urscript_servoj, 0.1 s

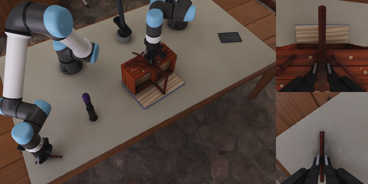R joints -44 27 105 133 90 78, 573 -728 35, 0 0 -100, -85 53 0, 10. L joints 39 12 100 112 90 -135, 410 -31 194, 1 1 -100, 11 -99 -1, 22. Camera 1093 -509 1119, -48 27 -83, 49 87 0
servoj([-0.7693, 0.4780, 1.8364, 2.3223, 1.5662, 1.3599]) # right
rq_move(226) # right
servoj([0.6748, 0.2092, 1.7432, 1.9628, 1.5730, -2.3589]) # left
rq_move(189) # left

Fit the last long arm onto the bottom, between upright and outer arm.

servoj([-0.7566, 0.4273, 1.8421, 2.2991, 1.5782, 1.3089]) # right
rq_move(254) # right
servoj([0.6774, 0.1901, 1.7198, 1.9206, 1.5733, -2.3476]) # left
rq_move(190) # left
